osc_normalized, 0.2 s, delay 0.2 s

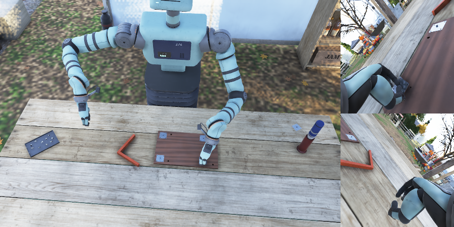R 451 -382 880, 0 0 -100, 99 16 0, 4, tips 15 27 90, 15 52 92, 6 37 62. L 561 188 780, 0 0 -100, -95 30 0, 0, tips 15 -30 90, 16 -45 91, 6 -36 59. Base. Camera 1201 86 1905, -63 -6 -77, -9 100 0

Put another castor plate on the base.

[0.000, 0.000, 0.000, 0.000, 0.000, 0.000, 0.89, 0.000, 0.000, 0.000, 0.000, 0.000, 0.000, 0.000, 0.000, 0.000, -0.005, 0.005, -0.016, 0.000, 0.000, 0.000, 1.00, 0.000, 0.000, 0.000, 0.000, 0.000, 0.000, 0.000, 0.000, 0.000, 0.000, 0.000, 0.000]
